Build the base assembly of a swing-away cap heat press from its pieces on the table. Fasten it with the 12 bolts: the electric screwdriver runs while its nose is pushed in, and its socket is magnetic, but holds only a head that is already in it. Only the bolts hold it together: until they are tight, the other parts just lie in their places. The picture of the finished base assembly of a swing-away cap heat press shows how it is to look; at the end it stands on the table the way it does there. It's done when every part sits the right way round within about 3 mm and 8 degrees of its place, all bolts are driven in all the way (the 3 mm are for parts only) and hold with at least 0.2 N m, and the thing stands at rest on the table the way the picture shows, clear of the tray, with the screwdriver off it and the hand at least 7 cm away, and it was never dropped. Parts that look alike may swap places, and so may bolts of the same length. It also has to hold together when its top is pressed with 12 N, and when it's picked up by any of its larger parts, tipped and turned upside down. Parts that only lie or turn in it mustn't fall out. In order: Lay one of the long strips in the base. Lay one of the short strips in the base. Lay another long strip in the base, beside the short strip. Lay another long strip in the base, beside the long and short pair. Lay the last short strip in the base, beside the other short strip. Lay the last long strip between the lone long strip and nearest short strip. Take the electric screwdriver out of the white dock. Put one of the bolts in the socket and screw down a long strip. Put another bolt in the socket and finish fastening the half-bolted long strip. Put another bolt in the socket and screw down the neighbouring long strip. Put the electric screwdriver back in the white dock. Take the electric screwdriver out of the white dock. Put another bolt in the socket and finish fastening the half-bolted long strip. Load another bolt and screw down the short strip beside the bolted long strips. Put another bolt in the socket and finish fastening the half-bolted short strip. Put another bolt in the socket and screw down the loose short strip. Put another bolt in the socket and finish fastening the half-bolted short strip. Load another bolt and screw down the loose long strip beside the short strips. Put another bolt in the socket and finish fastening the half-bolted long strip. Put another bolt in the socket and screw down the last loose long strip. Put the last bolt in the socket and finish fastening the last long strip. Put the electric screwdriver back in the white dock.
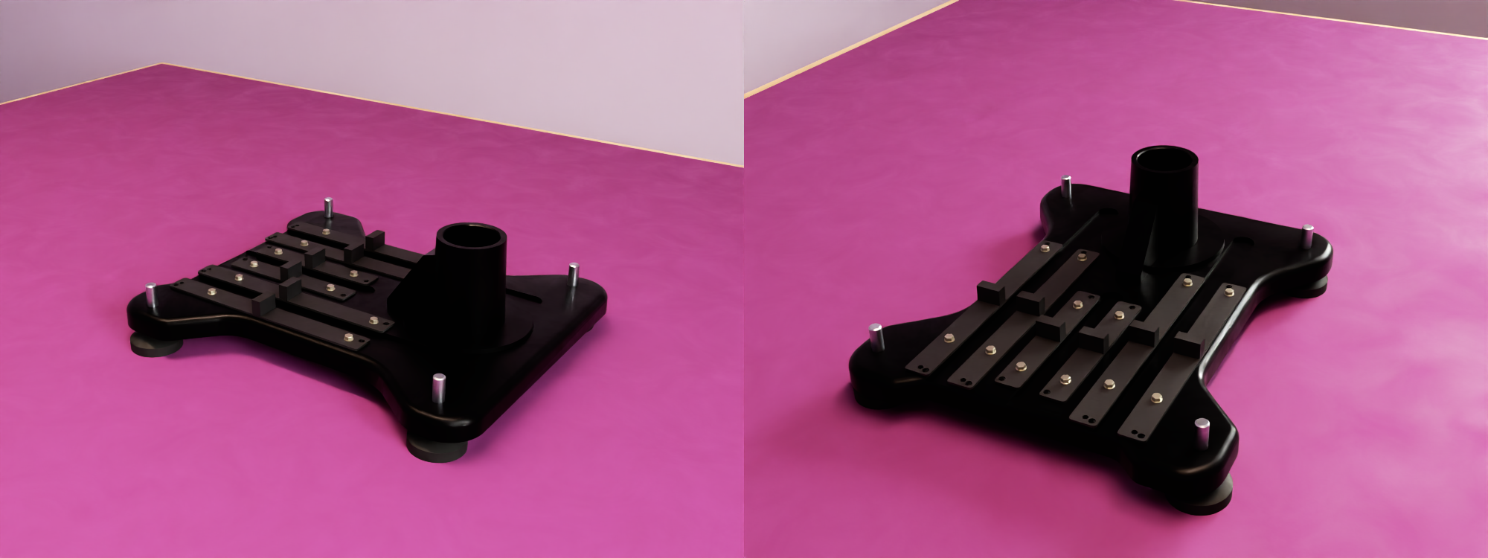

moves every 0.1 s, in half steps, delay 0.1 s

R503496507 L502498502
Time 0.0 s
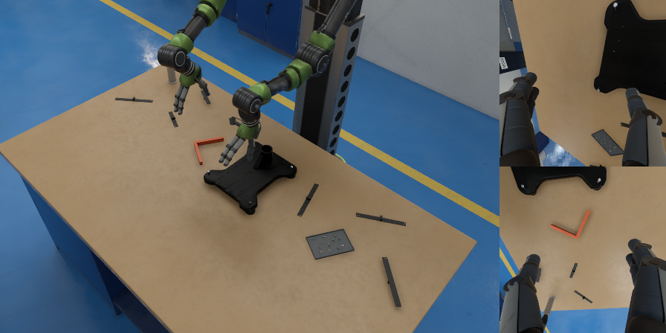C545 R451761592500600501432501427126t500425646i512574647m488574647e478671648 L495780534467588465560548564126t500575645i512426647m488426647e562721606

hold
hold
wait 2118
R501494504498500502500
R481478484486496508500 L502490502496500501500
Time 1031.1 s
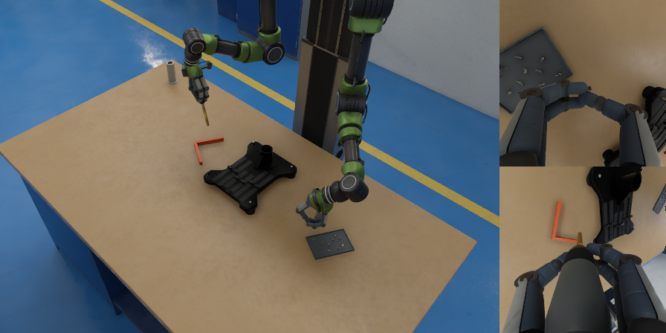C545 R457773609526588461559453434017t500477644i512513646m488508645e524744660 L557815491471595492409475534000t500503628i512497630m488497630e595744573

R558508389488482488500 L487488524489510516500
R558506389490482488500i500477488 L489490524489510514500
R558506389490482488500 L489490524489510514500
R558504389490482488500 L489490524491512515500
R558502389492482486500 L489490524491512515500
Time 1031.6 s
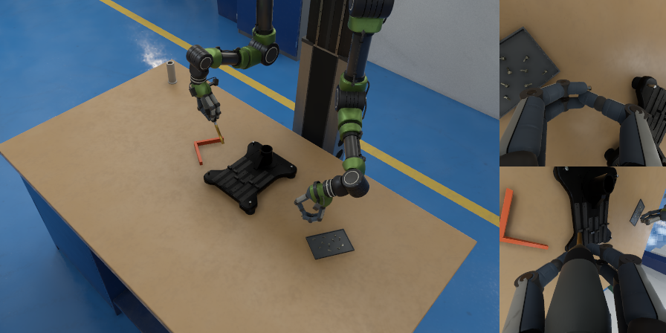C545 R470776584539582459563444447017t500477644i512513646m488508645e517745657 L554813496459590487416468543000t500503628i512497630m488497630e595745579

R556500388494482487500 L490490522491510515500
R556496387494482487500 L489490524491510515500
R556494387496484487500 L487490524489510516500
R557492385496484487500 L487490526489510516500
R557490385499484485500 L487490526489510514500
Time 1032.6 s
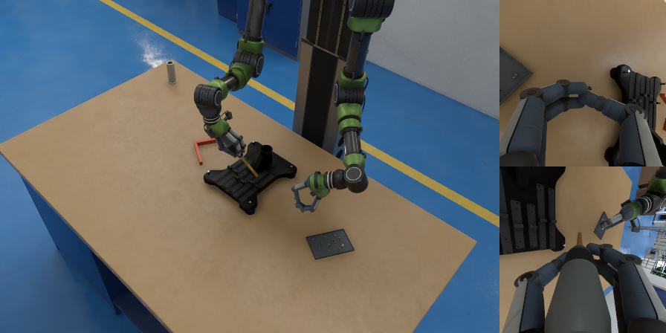C545 R495775537564571468561429465017t500477644i512513646m488508645e503739624 L548809504441579483430460559000t500503628i512497630m488497630e595744586

R556476401506486489500
R551474414506488489500
R541478433506492491500
R532480451505494495500m500490495
R519488473
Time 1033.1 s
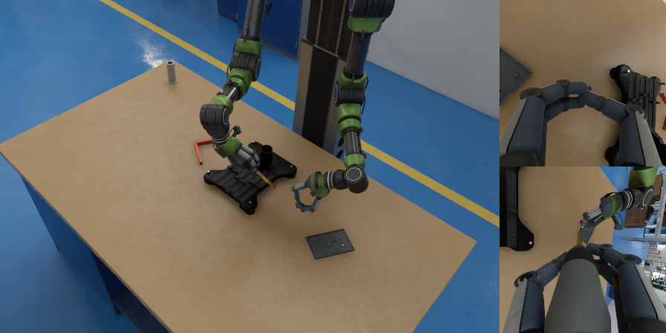C545 R508770513573565480558425469017t500477644i512513646m488508645e500727602 L548809504440578483430460559000t500503628i512497630m488497630e595744586

hold
R502496500500500500500
hold
hold
Rm500490496
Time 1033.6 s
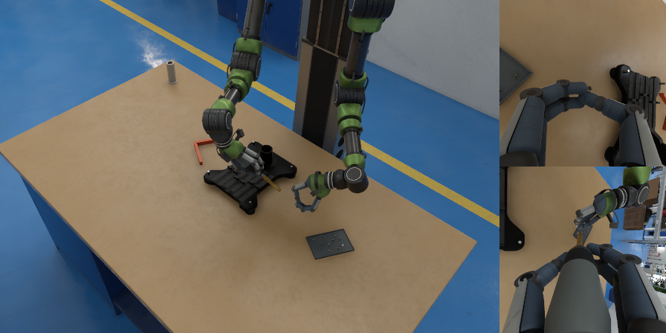C545 R511769509574565482558425468017t500477644i512513646m488508645e501724598 L548809504440578483430460559000t500503628i512497630m488497630e595744586

hold
hold
R499496504
hold
R499496504
hold
hold
Ri500476488
hold
hold
hold
hold
hold
hold
hold
hold
hold
hold
hold
hold
hold
hold
hold
hold
Ri500476487
Rm500491496
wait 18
R508504501
R516514501
R527526499
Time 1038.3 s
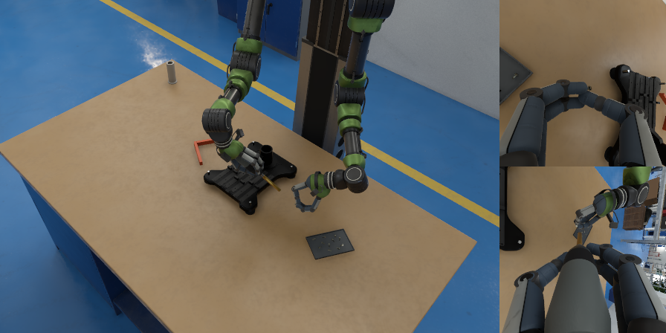C545 R511769509574564482558425468017t500477644i512513646m488508645e501724598 L548809504440578483430460559000t500503628i512497630m488497630e595744586

R533532496
R536534495
R536530495
R529526497
R525522499
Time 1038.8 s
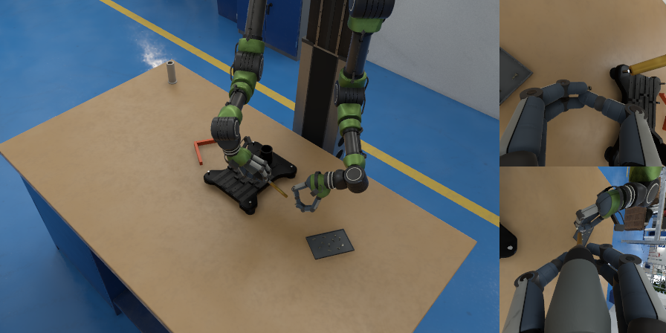C545 R518776508574564482558425468017t500477644i512513646m488508645e503724597 L548809504440578483430460559000t500503628i512497630m488497630e595744586

R518516499
R515512499
R508506500
hold
hold
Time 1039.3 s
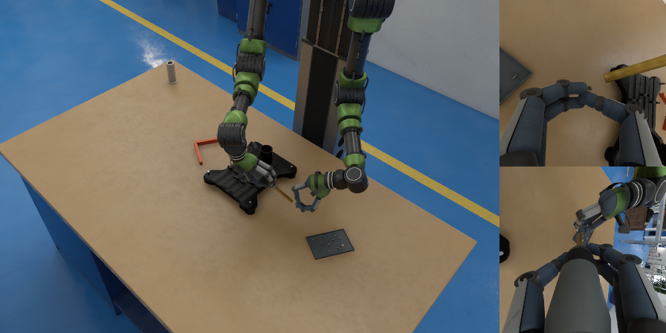C545 R522781507574564482558425468017t500477644i512513646m488508645e505724597 L548809504440578483430460559000t500503628i512497630m488497630e595744586

hold
Rm500492497
hold
hold
hold
hold
hold
hold
hold
hold
hold
hold
hold
hold
hold
hold
hold
hold
hold
hold
hold
hold
hold
hold
hold
hold
hold
hold
hold
hold
hold
hold
hold
hold
hold
hold
hold
hold
hold
hold
hold
hold
hold
hold
hold
hold
hold
hold
hold
hold
hold
Ri500475486
hold
hold
hold
hold
hold
hold
hold
hold
hold
hold
hold
hold
hold
hold
hold
hold
Rm500493497
hold
hold
hold
hold
hold
hold
hold
hold
hold
hold
hold
hold
hold
hold
hold
hold
hold
hold
hold
hold
hold
hold
hold
hold
hold
hold
hold
hold
hold
hold
hold
hold
hold
hold
hold
hold
hold
Rm500493498
hold
hold
Rm500493497
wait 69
R502498502506504503500
R506500503517512507500
R508502501527518507500
R508502501530524504500
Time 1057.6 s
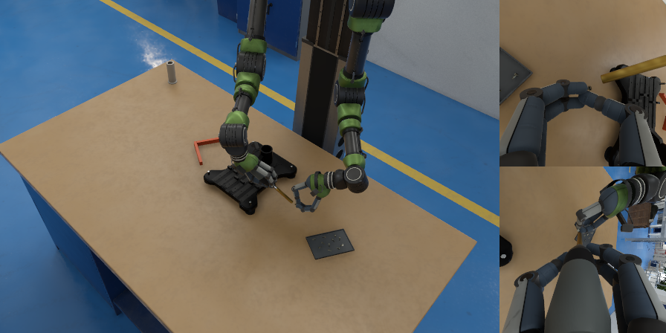C545 R523781507572567483558428461017t500477644i512513646m488508646e506723596 L548809504440578483430460559000t500503628i512497630m488497630e595744586

R507504505529526497500
R507502507527528495500
R507502507528528493500 L499498504
R505500505527528495500 L499496504
R505502505523522496500
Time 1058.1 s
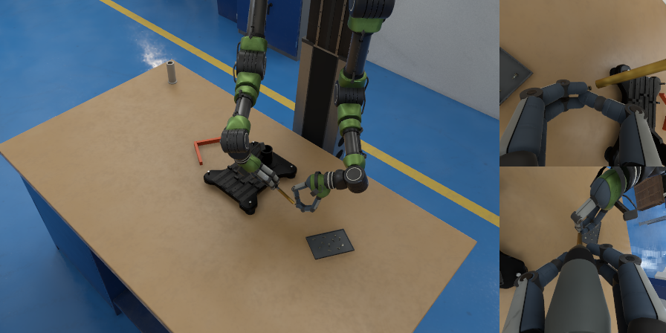C545 R525783507570569483545438436017t500477644i512513646m488508646e506719590 L548809504440578483430460559000t500503628i512497630m488497630e595744586

R506500503
hold
hold
R499496504500500500500
hold
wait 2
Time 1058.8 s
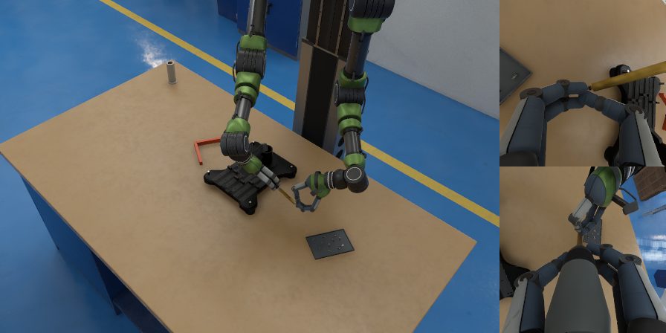C545 R525783507570569484539443428017t500477644i512513646m488508646e505716587 L548808504440578483430460559000t500503628i512497630m488497630e595744586

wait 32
R502498502
hold
R502498502
R502498502
R502500502
R502500502502504498500
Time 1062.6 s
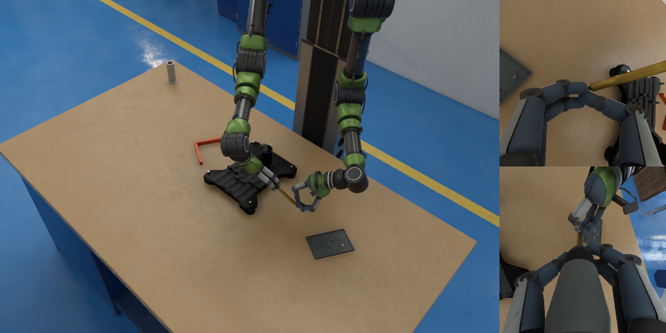C545 R526784507570569484539443428017t500477644i512513646m488508646e505716587 L548808504440578483430460559000t500503628i512497630m488497630e595744586

R502500502506508499500
R500498502511510498500
R500498502511512498500
R501496504506506499500
R503496507498500502500
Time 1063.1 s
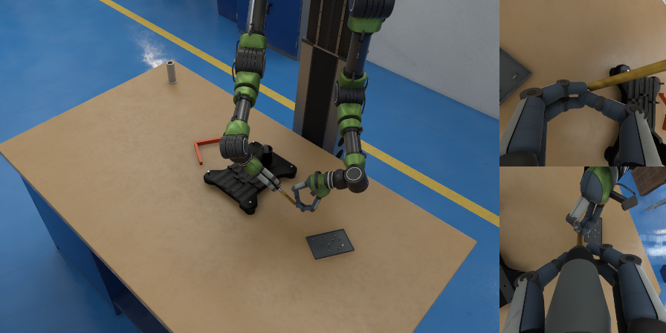C545 R526784507570569483534447422017t500477644i512513646m488508646e505713585 L548808504440578483430460559000t500503628i512497630m488497630e595744586

R503496507491492502500
R501498506489488502500
R499500504487486502500
R500498502487486502500
R502498500489490502500 L500498502
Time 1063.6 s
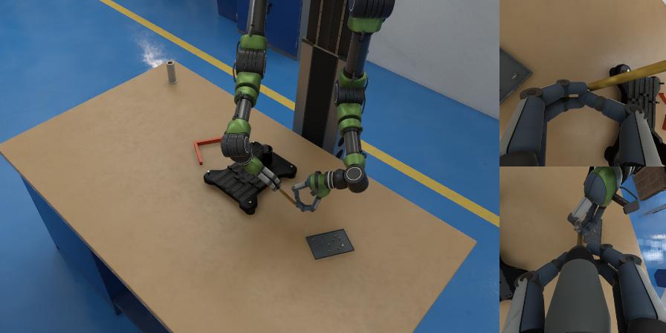C545 R526784507570569483540443428017t500477644i512513646m488508646e505715587 L548809505440578483430459559000t500503628i512497630m488497630e595744586

R504498503496496501500
R504498503502502500500
R503500505506508499500
R501498504508508500500
hold
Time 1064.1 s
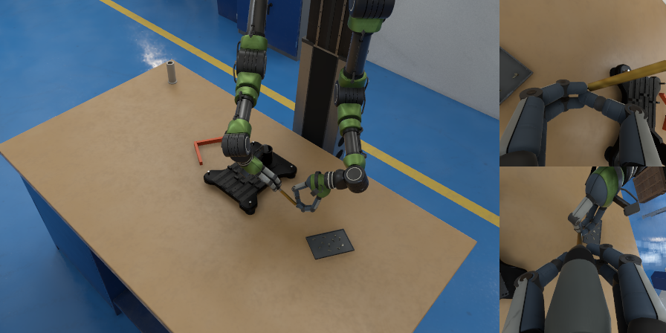C545 R526785507570569483540442429017t500477644i512513646m488508646e506716587 L548809504440578483430459559000t500503628i512497630m488497630e595744586

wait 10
Lm500503499
Lt500499499i500502499m500502499
Lt500499500i500501499m500501499
Lt500500501i500501500m500501500
Lm500501500
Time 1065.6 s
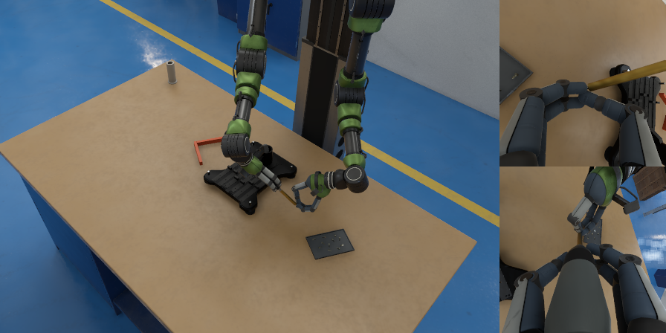C545 R526785507570569484539443427017t500477644i512513646m488508646e506715587 L548809505440578483430459559000t500503628i512497630m488497630e595744586

Lt500501501i500501500m500501500
Li500500499m500500499
Lt500502501
hold
Lt500501501
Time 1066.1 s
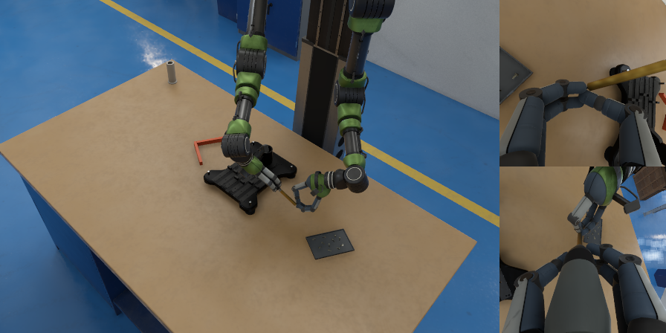C545 R526785507570570483539443427017t500477644i512513646m488508646e506715587 L548808505440578483430459559000t500503629i512496631m488495631e595744586

Lm500501500
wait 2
R499496504
R497494504
R495492505
R495490505
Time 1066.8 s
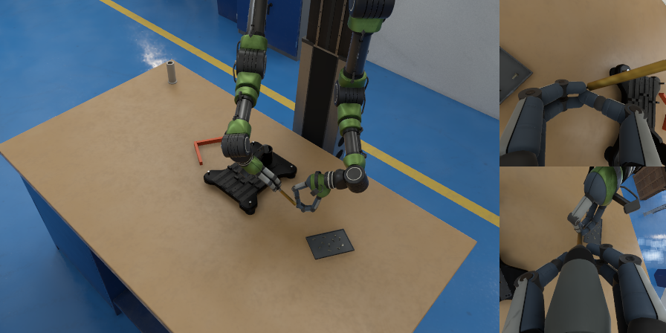C545 R526785507570570483539443427017t500477644i512513646m488509646e506715587 L548808505440578483430459559000t500503629i512495631m488495631e595744586

R493488505
R491486504 Lt500499500i500502499m500502499
R489484506 L500500502t500501500i500501500m500501499
R489486506
R491490504
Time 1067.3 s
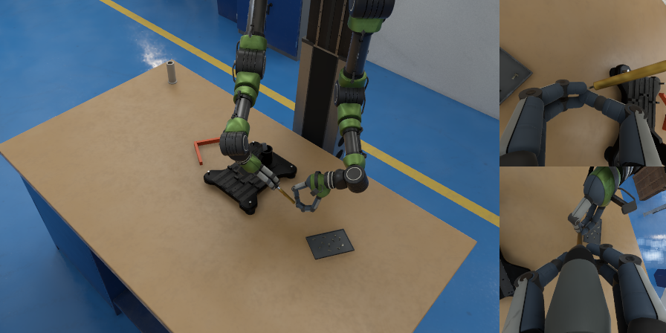C545 R525783507570569484539443427017t500477644i512513646m488508646e505716588 L548809504440578483430460559000t500504629i512497630m488496631e595744586

hold
R497494504
hold
hold
hold
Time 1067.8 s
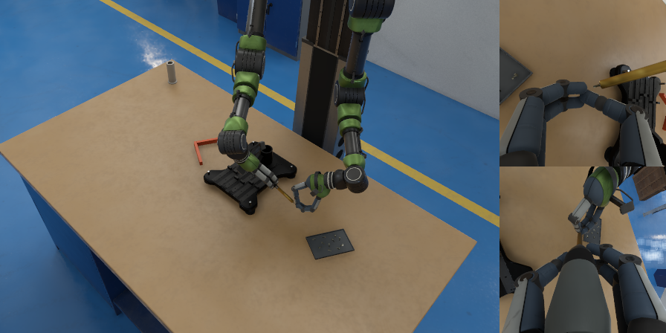C545 R524782507570569484539443427017t500477644i512513646m488508646e504716588 L548809504440578483430460559000t500505629i512497630m488496631e595744586

hold
hold
hold
hold
hold
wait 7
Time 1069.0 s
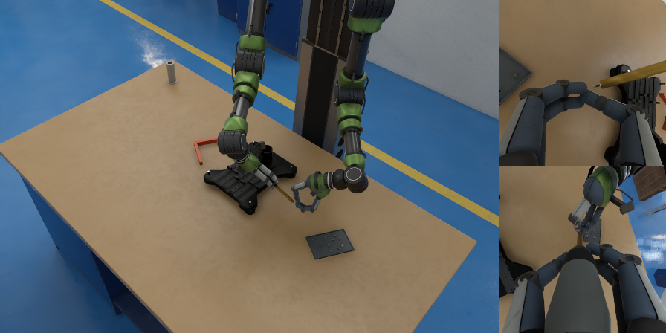C545 R524782507570569484539443427017t500477644i512513646m488508646e504716588 L548809504440578483430460559000t500505629i512497630m488496631e595744586

hold
hold
hold
hold
hold
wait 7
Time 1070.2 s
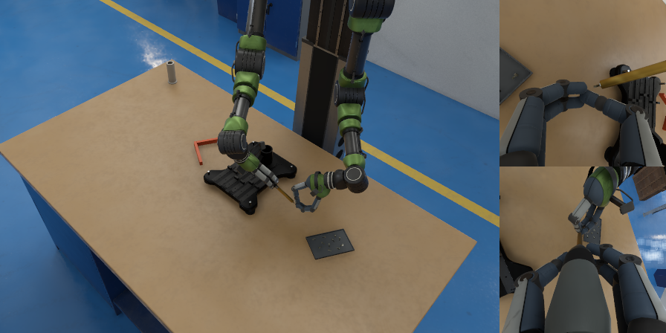C545 R524782507570569484539443427017t500477644i512513646m488508646e504716588 L548809504440578483430460559000t500505629i512497630m488496631e595744586

hold
hold
hold
hold
hold
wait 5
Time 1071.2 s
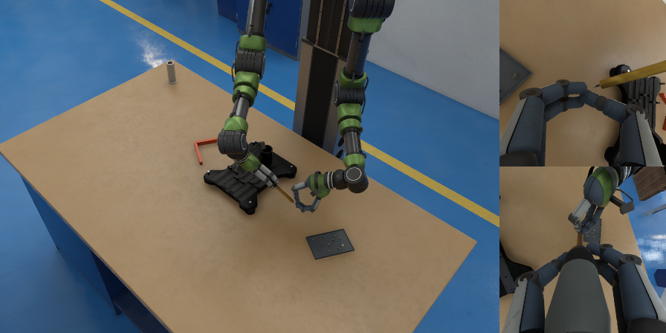C545 R524782507570569484539443427017t500477644i512513646m488508646e504716588 L548809504440578483430460559000t500505629i512497630m488496631e595744586

hold
hold
hold
hold
hold
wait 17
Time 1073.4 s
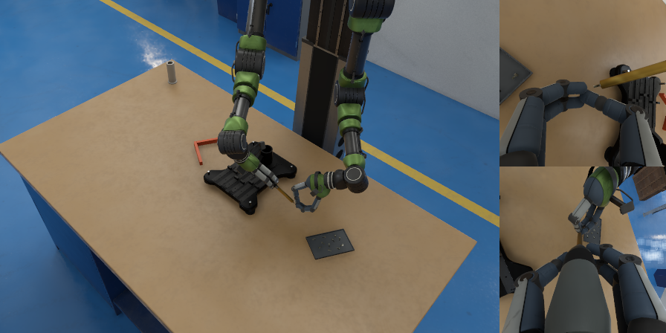C545 R524782507570569484539443427017t500477644i512513646m488508646e504716588 L548809504440578483430460559000t500505629i512497630m488496631e595744586

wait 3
R495492505 L506504501
R486486508 L514512501500498498500
R479486512497498504500 L521518496505492493500
R477490516495494507500 L524518492512486490500
R473498523492490511500 L526518493517480487500t500501500i500498500m500499500
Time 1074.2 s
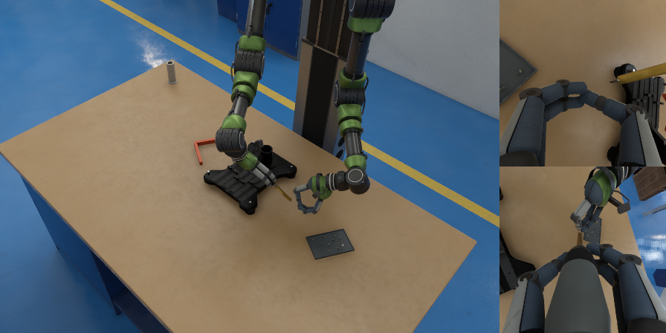C545 R521780508570570484540443428017t500477644i512513646m488508646e504717589 L551811504442580483428460556000t500505629i512497630m488496631e595744585

R470504527489488514500 L526516493519476485500t500505500i500494500m500495500
R467510534486486518500 L528516493519474485500t500508500i500492500m500492500
R466508538486486520500 L526512493521474486500i500492500
R464508542488484520500 L524512490521474484500t500505500
R463506544488484520500 L523510488521472484500
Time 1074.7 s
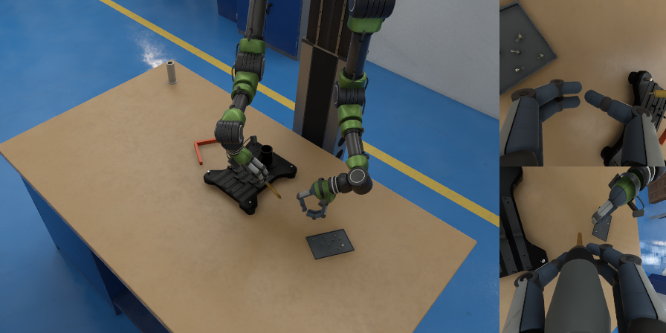C545 R515782514563576484552443437017t500477644i512513646m488508646e504724597 L556815502453587486416461538004t500511629i512490630m488490630e595744585

R463504544490484522500 L520510490519472483500
R465502546490484522500 L518508489519472485500
R465500544492484523500 L516508489517474485500
R465498544494486521500 L516508489517474485500
R465496542494486521500 L516508491517472485500
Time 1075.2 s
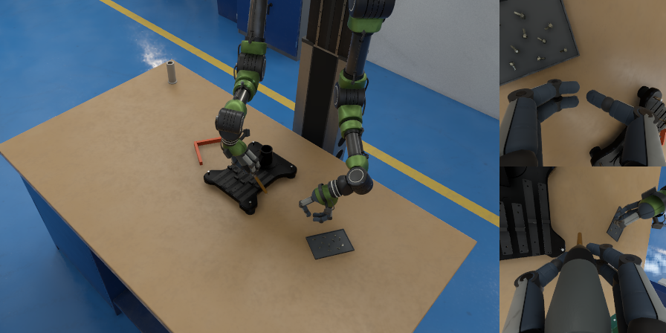C545 R506784524551585484570449450017t500477644i512513646m488508646e506732608 L561818498468594492406469511009t500514629i512487630m488488631e595744584

R465496542496486520500 L516508491517472485500
R465496542496486520500 L518508493517472485500
R465496542498486520500 L520508494517470485500
R465496542500488520500 L520508494517470487500
R468494541500488520500 L518506493517468487500
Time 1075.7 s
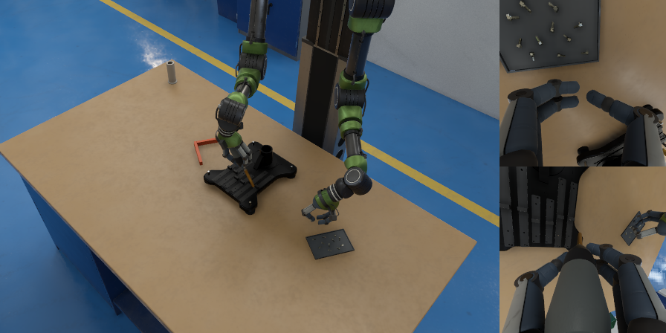C545 R498783533539591487581459459017t500477644i512513646m488508646e507736617 L566820496480598500403480486009t500514629i512487630m488488631e595745582

R465496542500486520500 L517506495514470488500
R466496540502486521500 L517506497512470488500
R464496542504486521500 L517508497512470488500
R462494540504486523500 L516508499512468488500
R460494539504486523500 L518506499512468488500
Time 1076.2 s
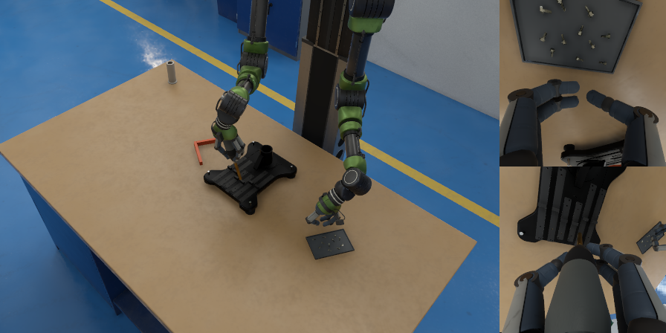C545 R490783542526596491591473468017t500477644i512513646m488509646e508739624 L570822495488599507408491462009t500514629i512487630m488488631e595745581

R460494537506486523500 L520506500512468488500
R463496536506486522500 L520504500512466490500
R465496534506486522500 L522504500512466490500
R470500531507488518500 L522504500512466492500
R475506524505490515500 L522506500512466492500
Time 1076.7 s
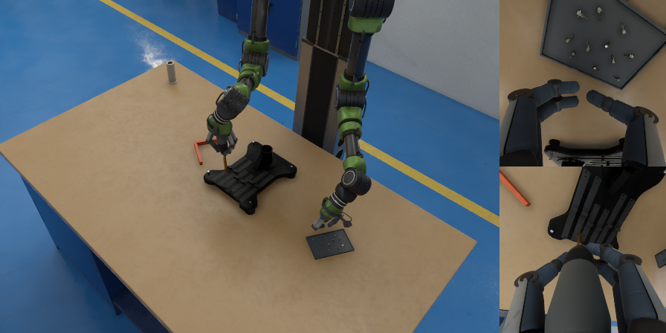C545 R481783549510599497597490477017t500477644i512513646m488509646e510741630 L574824495493599515420503440009t500514629i512487630m488488631e595745580

R483514517504494511500 L520508500509470494500
R490522512503496507500 L518510499507474493500
R495524507501498504500 L513514498505482497500
R497522504 L508518500502490498500
R500516502 L502514500
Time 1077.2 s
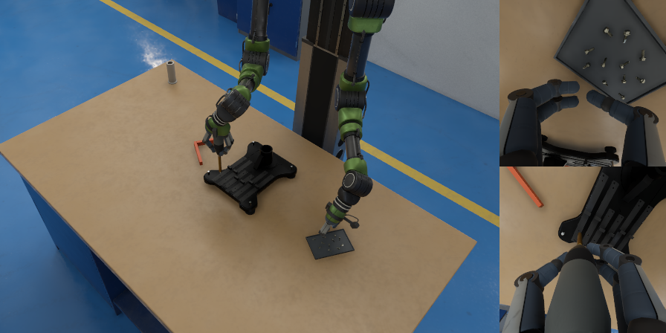C545 R478787552504600500598496481017t500477644i512513646m488509646e510742633 L578827494493598520434511425009t500514629i512487630m488488631e595745579

L502508502
hold
hold
hold
hold
L500498502
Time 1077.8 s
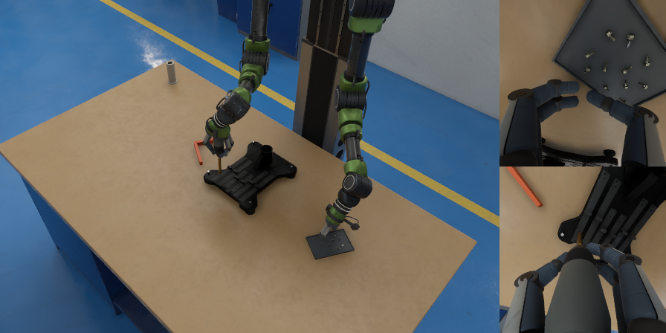C545 R478789552503600500598497481017t500477644i512513646m488509646e510742633 L578828494493598520435511425009t500514629i512487630m488488631e595745579

hold
hold
hold
Rm500492497
hold
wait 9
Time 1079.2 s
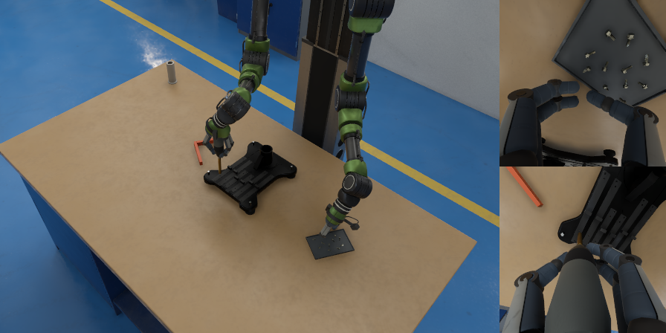C545 R478789552503600500598497481017t500477644i512513646m488509646e510742633 L578828494493598520435511425009t500514629i512487630m488488631e595745579

hold
hold
hold
hold
hold
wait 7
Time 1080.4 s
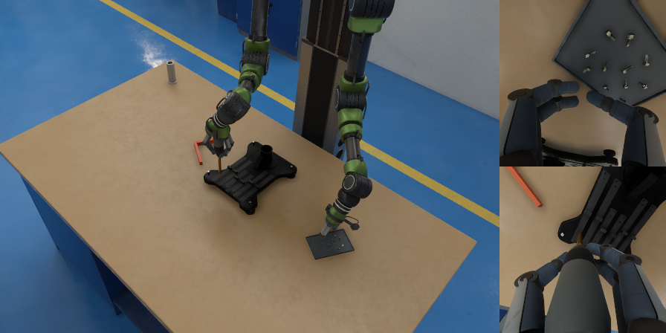C545 R478789552503600500598497481017t500477644i512513646m488509646e510742633 L578828494493598520435511425009t500514629i512487630m488488631e595745579

hold
hold
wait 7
Rm500492496
hold
hold
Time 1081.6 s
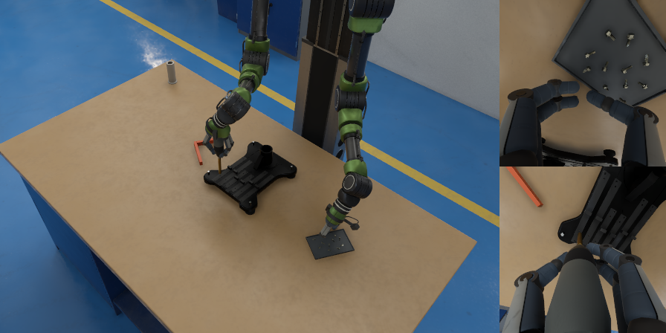C545 R478789552503600500598497481017t500477644i512513646m488509646e510742633 L578828494493598520435511425009t500514629i512487630m488488631e595745579

hold
hold
hold
hold
hold
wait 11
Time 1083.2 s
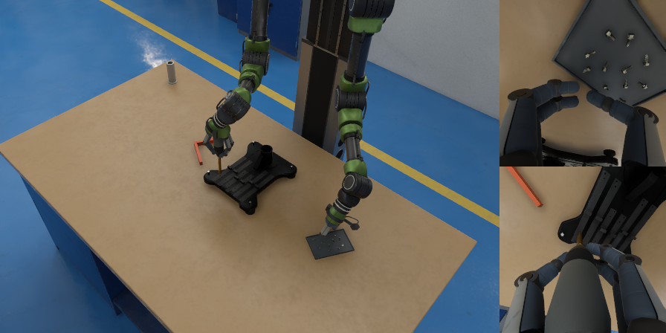C545 R478789552503600500598497481017t500477644i512513646m488509646e510742633 L578828494493598520435511425009t500514629i512487630m488488631e595745579

hold
hold
hold
hold
hold
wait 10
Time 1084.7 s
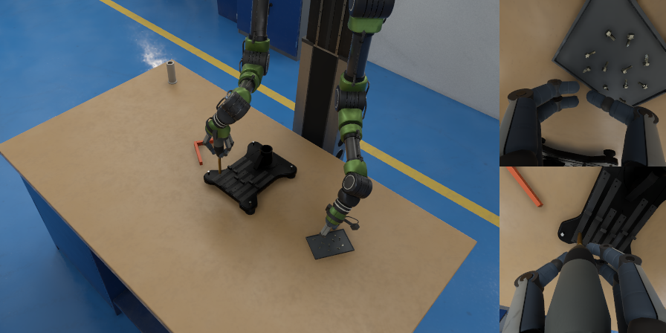C545 R478789552503600500598497481017t500477644i512513646m488509646e510742633 L578828494493598520435511425009t500514629i512487630m488488631e595745579

hold
hold
hold
hold
hold
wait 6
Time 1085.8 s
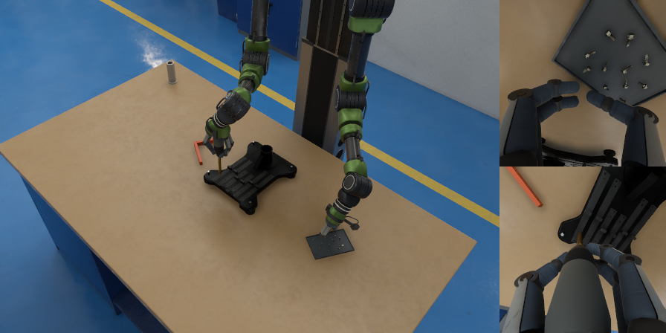C545 R478789552503600500598497481017t500477644i512513646m488509646e510742633 L578828494493598520435511425009t500514629i512487630m488488631e595745579

hold
hold
hold
hold
hold
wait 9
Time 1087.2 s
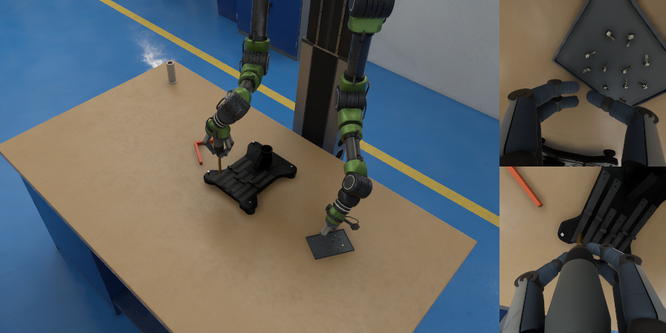C545 R478789552503600500598497481017t500477644i512513646m488509646e510742633 L578828494493598520435511425009t500514629i512487630m488488631e595745579

R501498506
R500502510
R500504512
R500504508
R499504504
R500504502
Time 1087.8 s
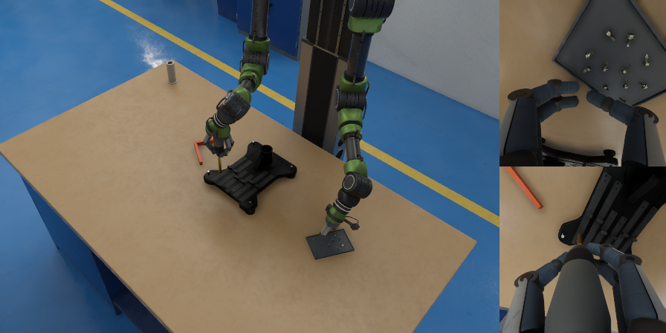C545 R478790553503600500598497481017t500477644i512513646m488509646e511742634 L578828494493598520435511425009t500514629i512487630m488488631e595745579

R500504502
hold
R501502504
R501502504
R501504504
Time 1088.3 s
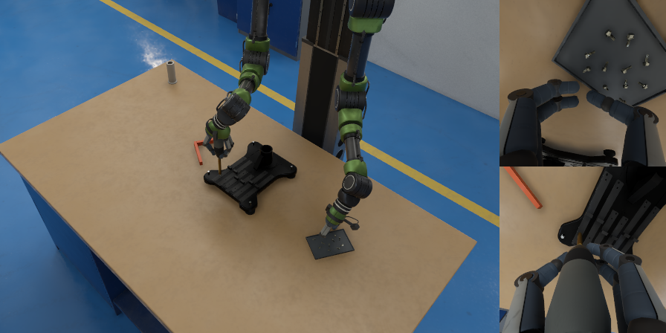C545 R477792553503600500598497481017t500477644i512513646m488509646e511742634 L578828494493598520435511425009t500514629i512487630m488488631e595745579

R500496502
hold
hold
hold
hold
hold
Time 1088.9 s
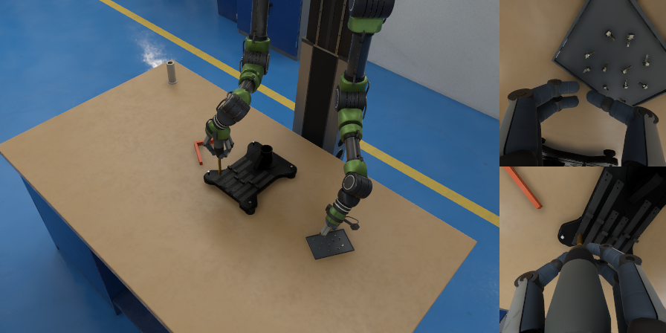C545 R477792553503600500598497481017t500477644i512513646m488509646e511742634 L578828494493598520435511425009t500514629i512487630m488488631e595745579

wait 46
Rm500492497
hold
hold
hold
hold
hold
hold
hold
hold
hold
hold
hold
hold
hold
hold
hold
hold
hold
hold
hold
hold
hold
hold
hold
hold
hold
hold
hold
hold
hold
hold
hold
hold
hold
hold
hold
R502498502m500491496
R502500502
hold
R500502502
hold
R500500502
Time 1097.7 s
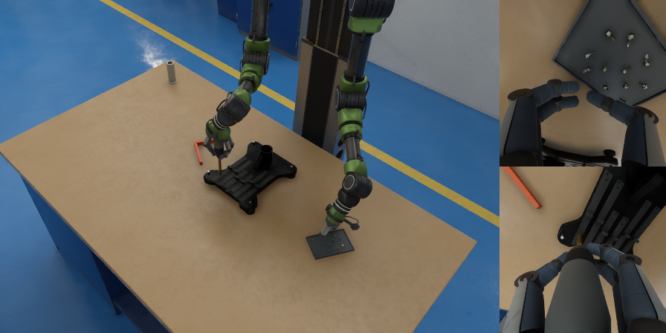C545 R478792553503600500598497481017t500477644i512513646m488509646e511742634 L578828494493598520435511425009t500514629i512487630m488488631e595745579

R500500502
hold
R500502502
hold
R500502500
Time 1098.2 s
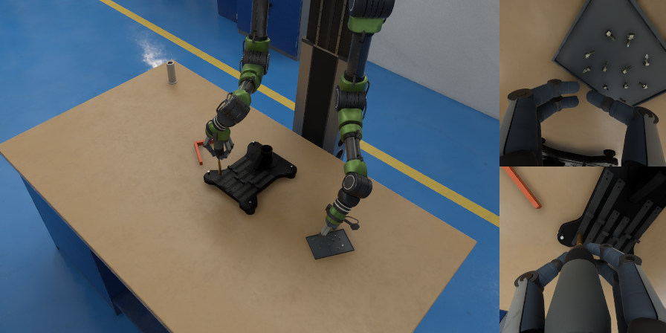C545 R477793553503600500598497481017t500477644i512513646m488509646e511742634 L578828494493598520435511425009t500514629i512487630m488488631e595745579

R502502500
R502500502
R504500503
R503500505
hold
